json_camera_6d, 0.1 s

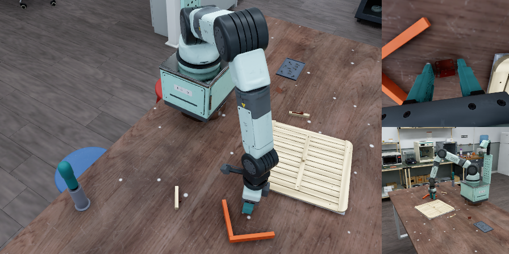R 180 238 989, 0 68 74, 25 -71 65, 42. Camera 903, 0 -68 -73
{"arm": {"position": [0.180, 0.238, 0.989], "rotation": [-0.967, -0.187, 0.172, 0.255, -0.712, 0.655], "gripper": 0.042}}

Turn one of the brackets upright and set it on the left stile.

{"arm": {"position": [0.180, 0.239, 0.990], "rotation": [-0.965, -0.193, 0.178, 0.263, -0.710, 0.653], "gripper": 0.002}}
